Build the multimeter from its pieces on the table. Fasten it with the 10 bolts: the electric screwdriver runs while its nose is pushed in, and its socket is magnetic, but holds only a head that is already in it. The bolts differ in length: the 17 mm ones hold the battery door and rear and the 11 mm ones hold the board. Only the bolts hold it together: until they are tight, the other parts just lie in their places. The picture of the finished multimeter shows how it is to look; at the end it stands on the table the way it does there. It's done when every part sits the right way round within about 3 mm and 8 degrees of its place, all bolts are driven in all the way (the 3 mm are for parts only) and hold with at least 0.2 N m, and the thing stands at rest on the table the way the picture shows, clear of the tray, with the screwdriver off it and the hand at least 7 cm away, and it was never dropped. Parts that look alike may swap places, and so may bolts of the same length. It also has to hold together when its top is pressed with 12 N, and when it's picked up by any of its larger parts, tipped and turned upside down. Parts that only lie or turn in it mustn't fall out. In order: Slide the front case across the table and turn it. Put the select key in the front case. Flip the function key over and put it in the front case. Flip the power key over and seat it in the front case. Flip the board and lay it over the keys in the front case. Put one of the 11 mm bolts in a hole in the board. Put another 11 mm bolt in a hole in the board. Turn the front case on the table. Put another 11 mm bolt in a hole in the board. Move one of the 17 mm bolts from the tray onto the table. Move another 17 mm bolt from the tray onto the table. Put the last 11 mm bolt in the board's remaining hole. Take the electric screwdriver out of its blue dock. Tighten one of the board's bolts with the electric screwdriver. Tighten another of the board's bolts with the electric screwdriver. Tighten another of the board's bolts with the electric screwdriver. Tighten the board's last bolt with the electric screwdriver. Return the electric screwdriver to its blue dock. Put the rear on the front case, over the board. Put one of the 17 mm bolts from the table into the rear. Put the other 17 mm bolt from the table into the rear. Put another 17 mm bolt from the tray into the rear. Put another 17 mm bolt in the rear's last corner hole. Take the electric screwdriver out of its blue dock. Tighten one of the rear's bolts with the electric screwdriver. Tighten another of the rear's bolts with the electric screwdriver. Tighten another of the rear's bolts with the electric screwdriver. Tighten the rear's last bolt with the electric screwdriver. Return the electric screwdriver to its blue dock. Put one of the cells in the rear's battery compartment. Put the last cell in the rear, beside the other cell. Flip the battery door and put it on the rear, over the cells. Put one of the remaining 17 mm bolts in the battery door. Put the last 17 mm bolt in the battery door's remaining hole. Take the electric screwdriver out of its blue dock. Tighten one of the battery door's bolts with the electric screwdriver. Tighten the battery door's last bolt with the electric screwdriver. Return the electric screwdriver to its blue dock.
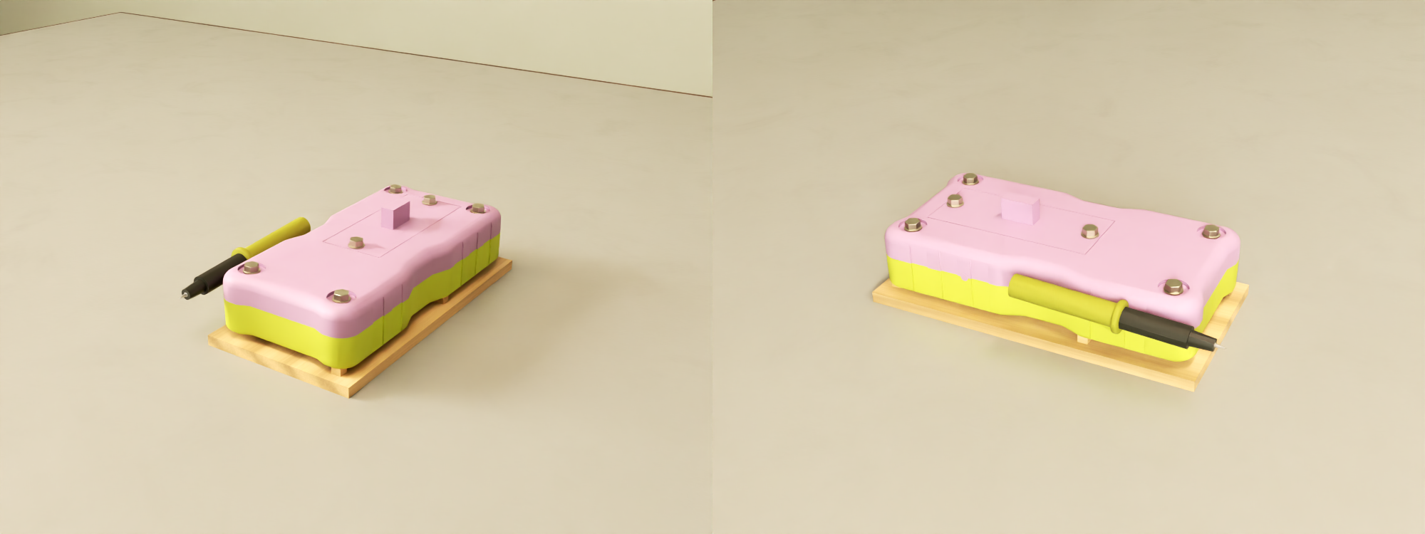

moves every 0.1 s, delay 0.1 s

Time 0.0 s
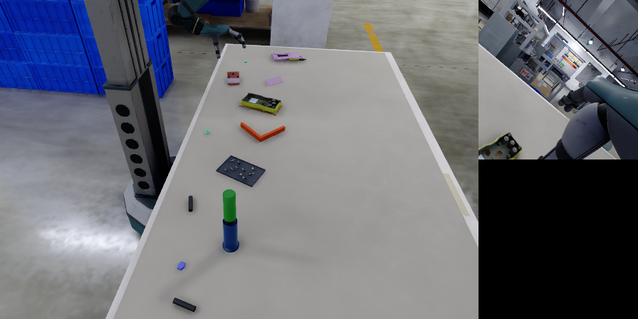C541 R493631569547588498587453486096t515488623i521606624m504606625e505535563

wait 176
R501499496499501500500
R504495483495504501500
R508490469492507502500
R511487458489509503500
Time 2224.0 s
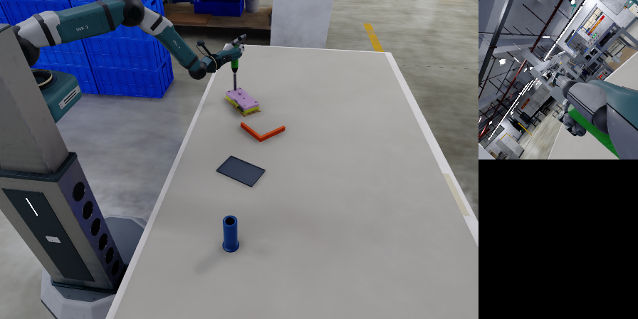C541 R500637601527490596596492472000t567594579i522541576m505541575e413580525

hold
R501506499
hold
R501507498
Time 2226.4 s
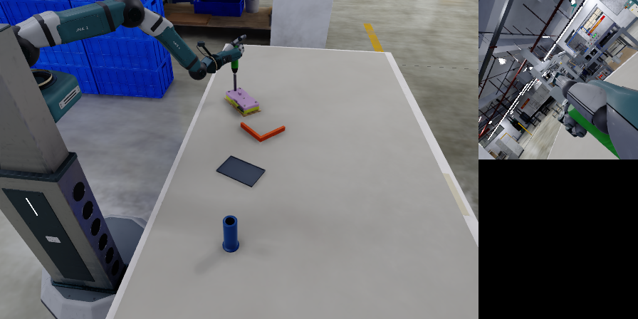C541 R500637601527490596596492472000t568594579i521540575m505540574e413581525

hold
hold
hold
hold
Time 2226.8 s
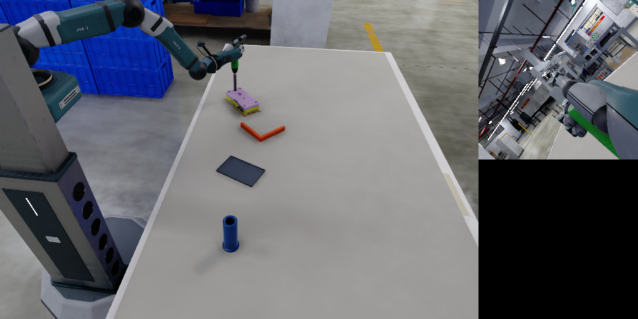C541 R500637601527490596596492472000t568594579i521540575m505540574e413581525

hold
hold
hold
hold
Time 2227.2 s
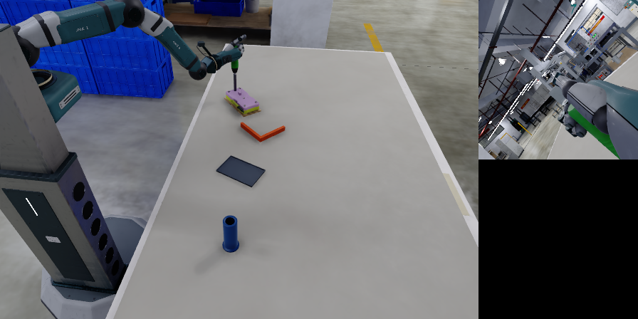C541 R500637601527490596596492472000t568594579i521540575m505540574e413581525

hold
hold
R500506499
R500503498
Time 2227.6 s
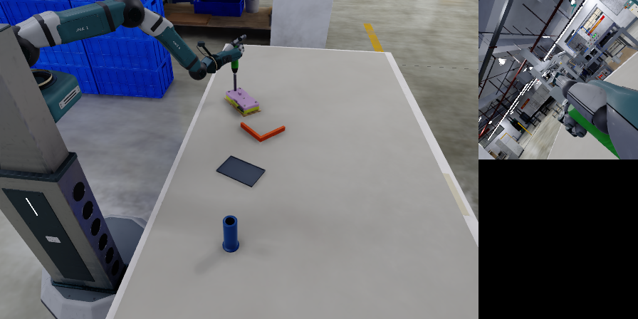C541 R500637601527490596596492472000t568594579i521540575m505540574e413581525

R502500495503500502500
R508499487508501504500
R512500479512501507500
R515501474515502508500
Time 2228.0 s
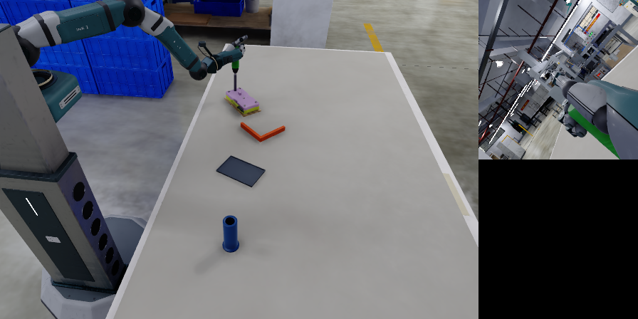C541 R502636598528485595596498471000t568594579i521540575m505540574e413580524

R517502472516502509500
R517505471517502510500
R517507471517501510500
R516509472516501510500
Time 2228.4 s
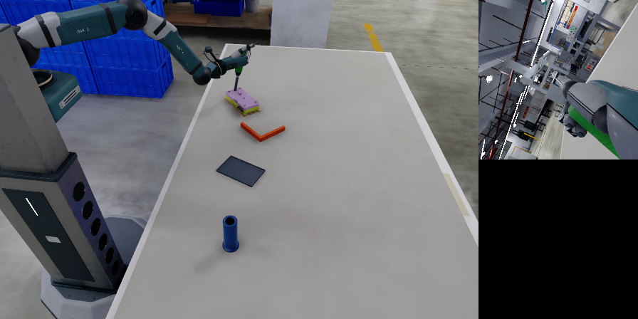C541 R508635587533469589594516470000t568594579i521540575m505539574e416581520

R513508478513501508500
R507505487508501505500
R502501495
R500497498
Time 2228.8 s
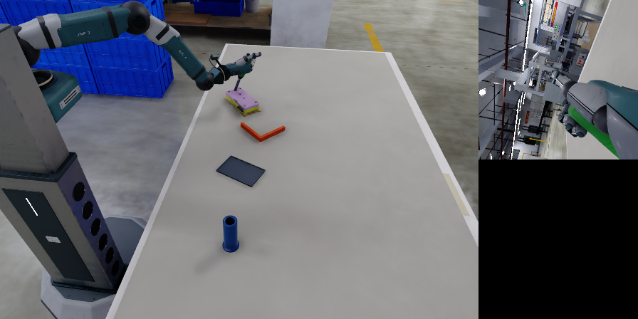C541 R513637579538459583592529473000t568594579i521540575m505539574e418584517

R500494501500500500500
R498487504498500498500
R493482510494500496500
R488484517489499494500m500502492
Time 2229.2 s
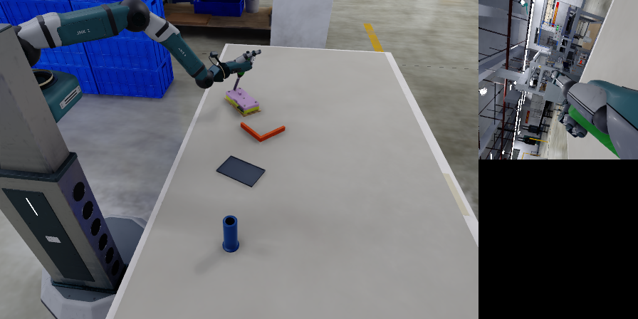C541 R512633580537460584592526472000t567594579i521540575m505539574e418581517

R486488524487499493500i501501493
R485491526486498492500
R484490526485498492500
R483490526485498491500
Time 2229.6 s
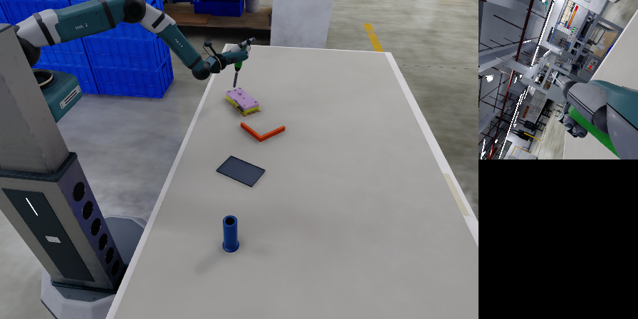C541 R506629590532473591595511470000t567594579i522540575m505539574e415576520

R485490524486498491500
R487493521488498493500
R491495516492499495500
R494496509496499497500
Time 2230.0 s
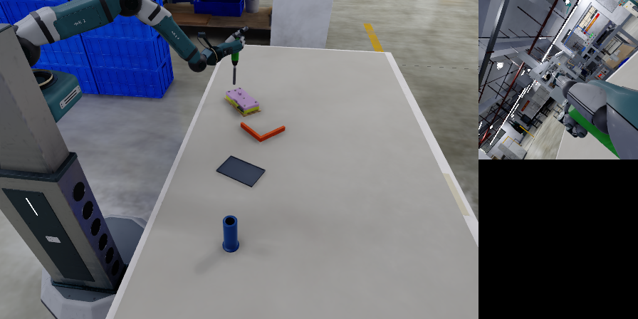C541 R501627599528487595596495471000t567594579i522540575m505539574e412571523

hold
hold
R500500500
hold
hold
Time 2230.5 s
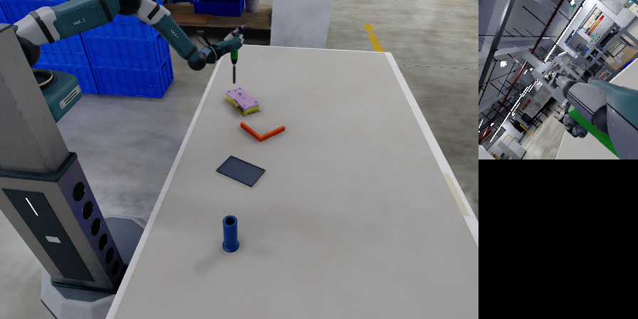C541 R500626600527488595596493472000t567594579i522540575m505539574e412571524

R500499500499500500500
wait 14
R499499500
hold
hold
hold
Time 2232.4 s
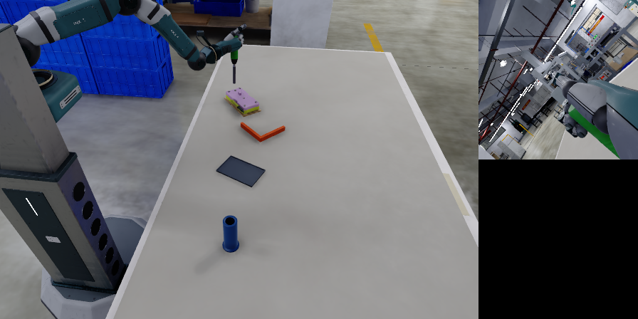C541 R500626600527488596596493472000t567594579i522540575m505539574e412571524

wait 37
R500499499
R501498488499501500500
R502497474499503500500
R503497460500505500500
R504496452500506500500
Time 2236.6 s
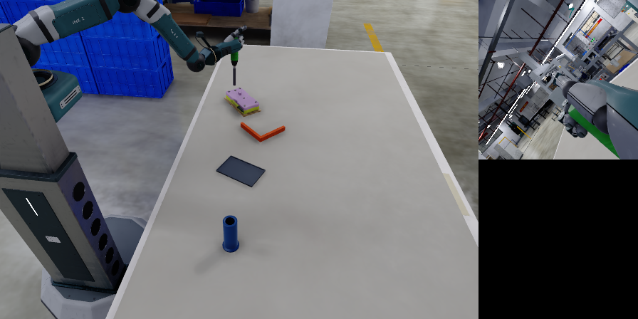C541 R500626593530489595595493469000t567594579i522540575m505539574e412568522

R504497449500507500500
R504496448500507500500
R504496449500507500500
R504495449499507500500
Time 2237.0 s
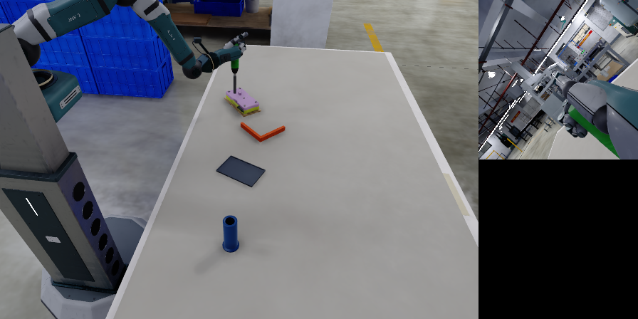C541 R502625575538488592592493461000t567594579i522540575m505539574e415561514

R504495449499508500500
R505495449500508500500
R505495448500508500500
R505495448500508500500
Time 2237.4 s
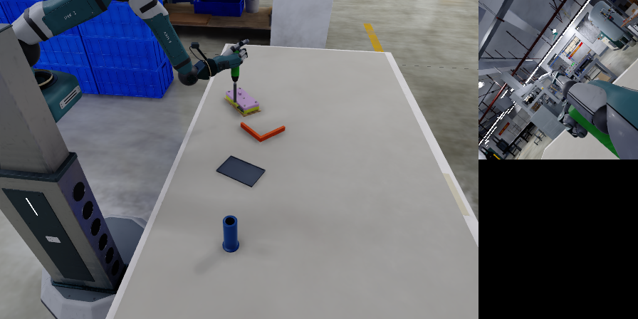C541 R504623553548488587587493451000t567594579i522540575m505539573e417556506

R504495447500509499500
R504495448500509499500
R505496448500509500500
R505496448500509500500
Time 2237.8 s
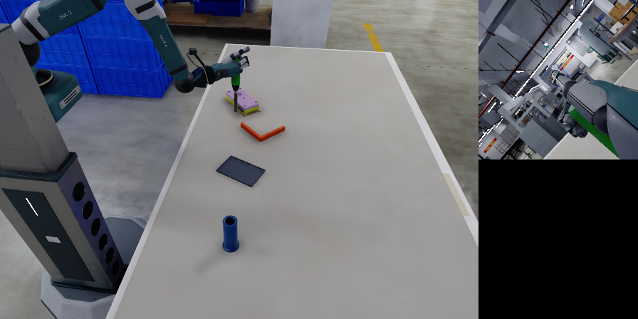C541 R506621529559488580579492440000t567594579i522540575m505539573e418552496

R504495448499509500500
R504495449499509500500
R505495449500509500500
R505495448500509500500
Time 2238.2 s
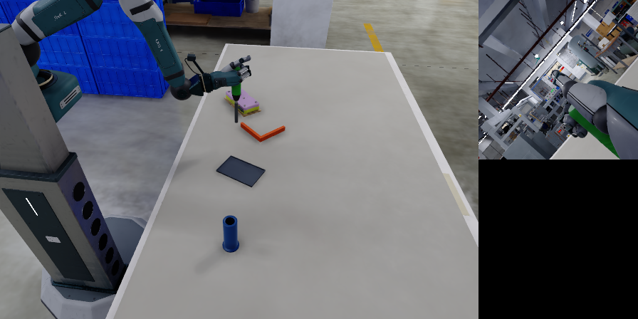C541 R508619508569488571571492430000t567594579i522540575m505539573e419549487

R505495447500509500500
R505495447500509500500i500501493
R504495447499509500500
R504495447499509500500
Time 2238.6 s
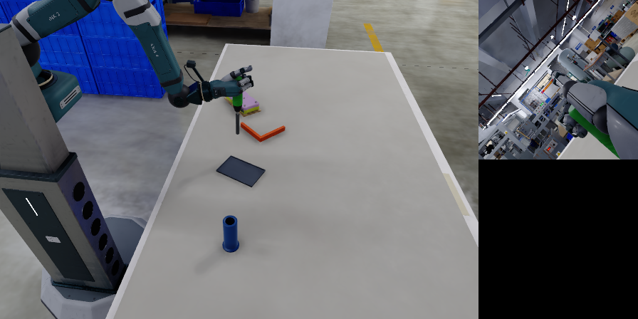C541 R510618486578487562561492421000t567594579i521539575m505539573e419548477

R504495447500509500500
R504495447500509500500
R504495447500509500500
R504496447499509500500
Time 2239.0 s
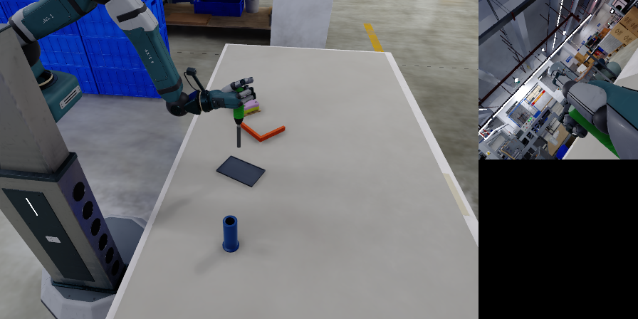C541 R512616464585487551551492414000t567594579i521539575m505539573e419547467

R504496450499509501500
R503496454500508501500
R501497469
R500498485
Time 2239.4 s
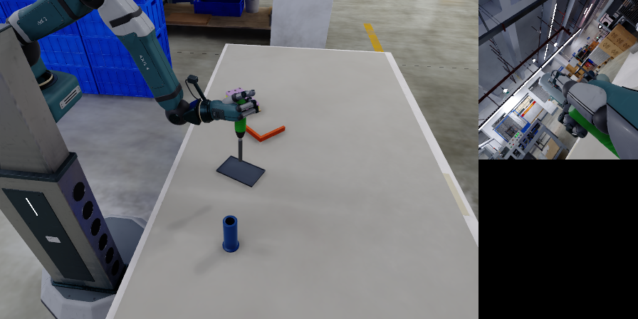C541 R514614445590487541541492409000t567594579i521539575m505539573e418547458

R500499496499501500500
R499499499
R499499499500500501500
R499499500
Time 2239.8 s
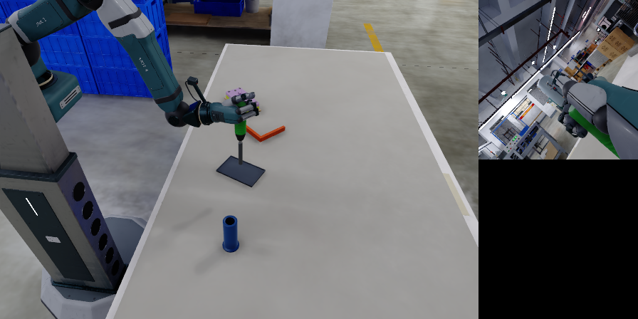C541 R513614443591487540540491409000t567594579i521539575m505539573e417547457

hold
B498500500
B489500500
B475500500
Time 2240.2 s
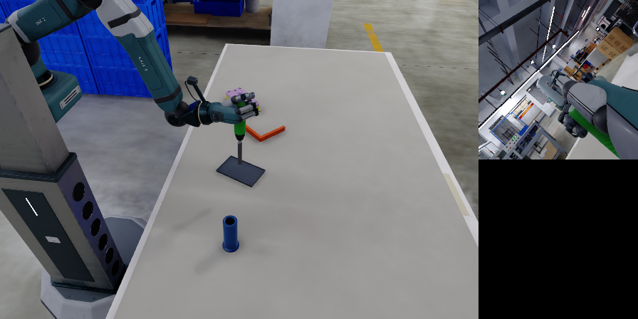C541 R513614442591487540540492409000t567594579i521539575m505539573e417547457

B461500500
B450500499
R500499499 B441500499
B437500499
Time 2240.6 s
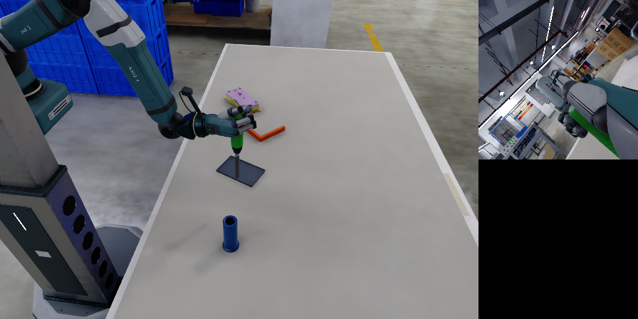C541 R511614425591487540539492408000t567594579i521539575m505539573e415547442

R500499500 B438500500
B442500500
B450500500
B461500500
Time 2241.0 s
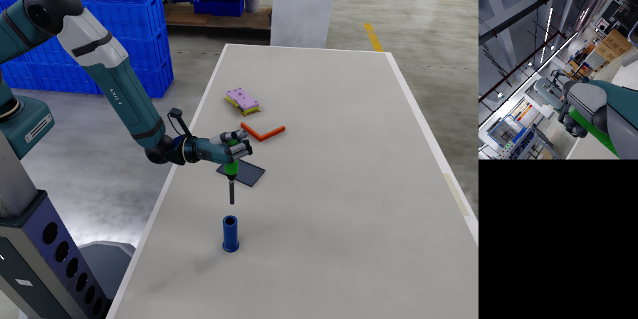C541 R507614400591487540540492409000t567594579i521539575m505539573e411547417

B475500500
hold
hold
hold
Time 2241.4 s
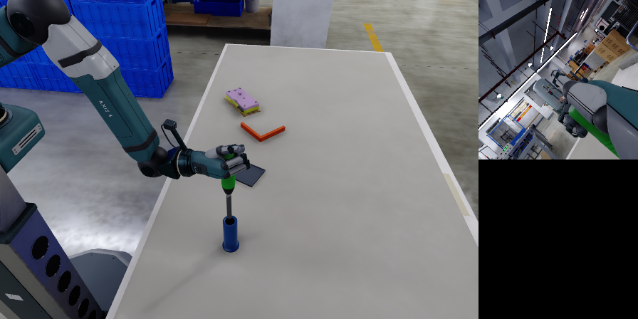C541 R506614391591487540540492409000t567594579i521539575m505539573e410547406

hold
hold
hold
hold
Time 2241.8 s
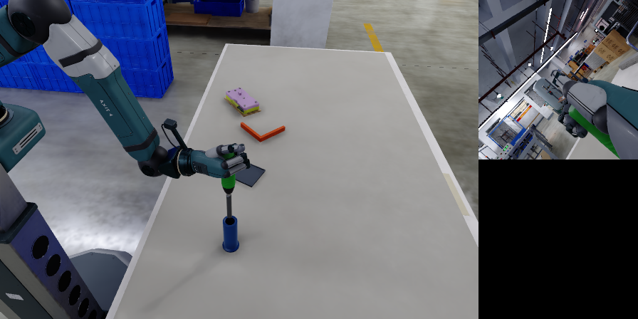C541 R506614392591487540540492408000t567594579i521539575m505539573e410547406

hold
hold
hold
hold
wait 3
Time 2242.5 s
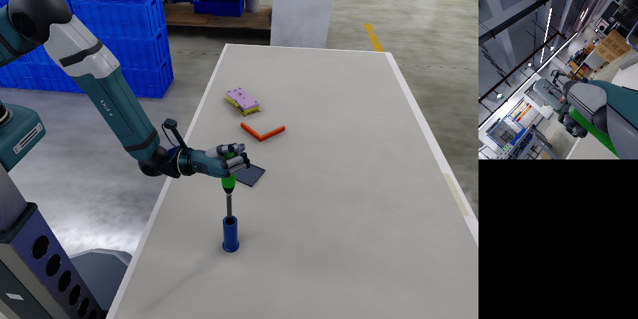C541 R506614392591487540540492409000t567594579i521539575m505539573e410547406

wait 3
R500501500
R500503499
R500504498
R500505498
R500505499
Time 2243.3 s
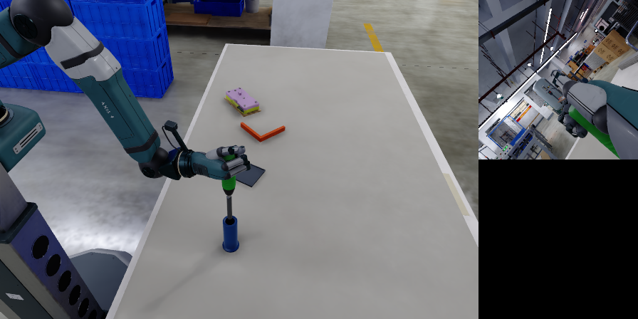C541 R506615391591487540539492408000t567594579i521539575m505539573e410548406

R500505500
R500505500
R500505500
R500505500
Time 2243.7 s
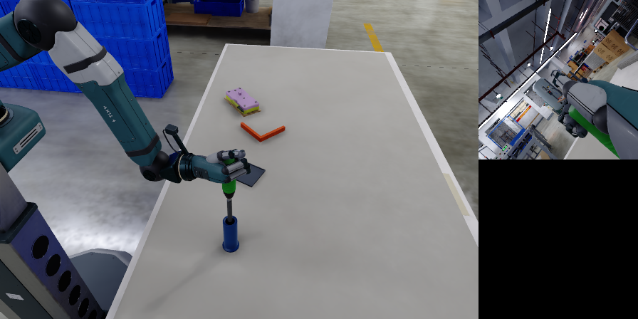C541 R506618391591487540539492408000t567594579i521539575m505539573e411550405

R500506501
R500506501
R500504500
hold
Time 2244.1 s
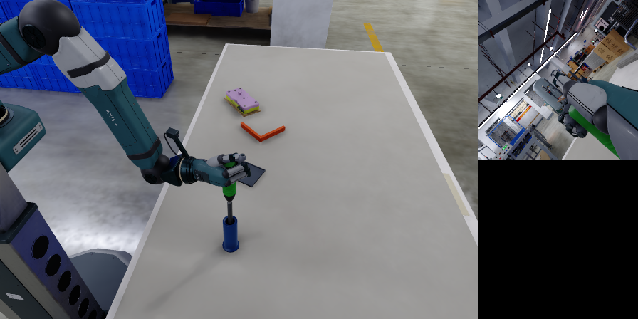C541 R506621391591487540539492408000t567594579i521539575m505539573e412552405

hold
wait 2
R499501500
R499510500
R499520500
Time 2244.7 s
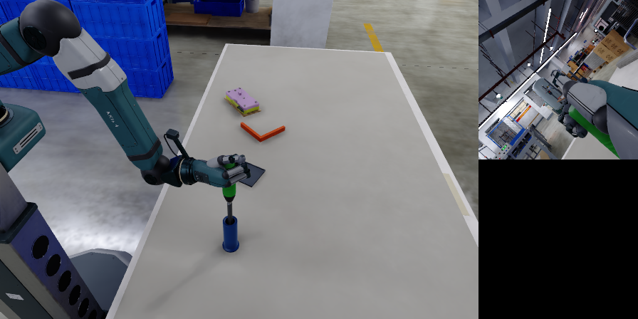C541 R506621391591487540539492408000t567594579i521539575m505539573e412553405

R500527500
R500529500
R499529500
R499528500
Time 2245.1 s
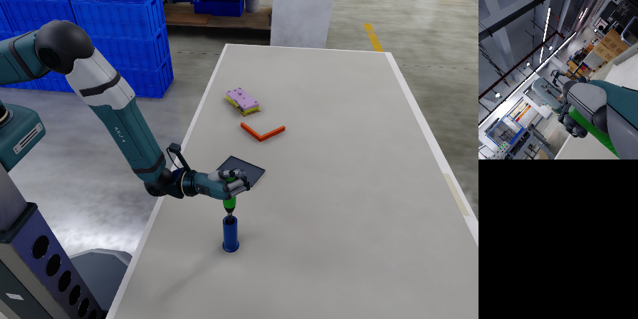C541 R506633391591487540539492408000t567594579i521539575m505539573e416561404

R500524500
R500519500
R500514500
R500512500500500500500i501501493
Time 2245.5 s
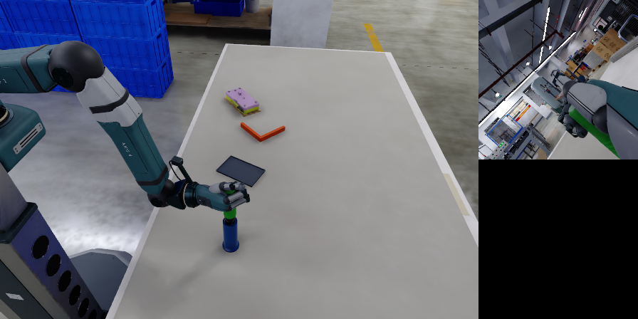C541 R506642391591487540539492408000t567594579i521539575m505539573e418571404

R500507500i501503496m500504496
R499503500i501507501m500509503
Ri501513505m500514508
Ri501511502
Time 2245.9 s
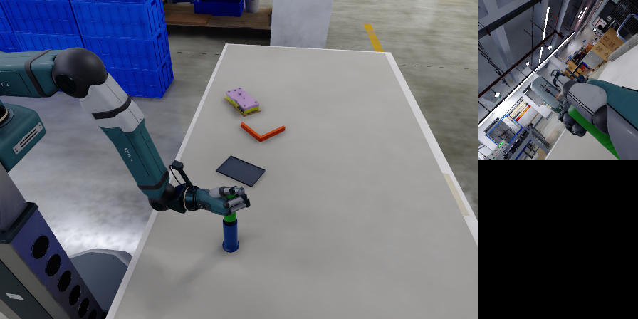C541 R506645391591487540539492408000t567594579i522544578m505543577e419574403

Ri500508500m501509504
Rt498501500i500511505m500513511
Ri500514509m500512513
Ri501513508m500510512
